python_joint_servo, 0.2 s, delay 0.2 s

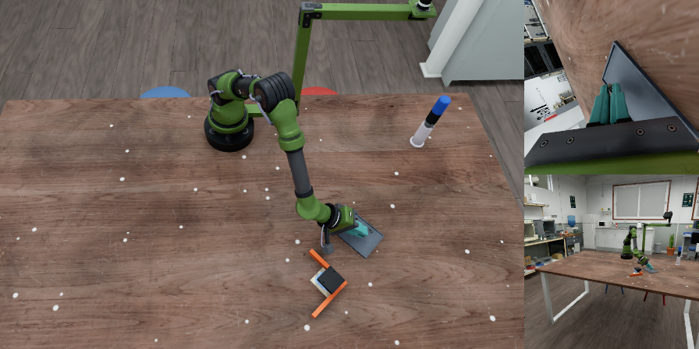R joints -30 45 -1 102 -72 -48 -37, 395 383 36, 9 79 -61, -4 -61 -79, 6. Camera 773 56 1013, -51 4 -86, 4 100 2
arm.servo_j([-0.528, 0.790, -0.020, 1.780, -1.251, -0.829, -0.638])
arm.gripper.move(0.006)

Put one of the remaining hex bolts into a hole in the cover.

arm.servo_j([-0.533, 0.745, 0.082, 1.937, -0.677, -0.685, -0.713])
arm.gripper.move(0.004)
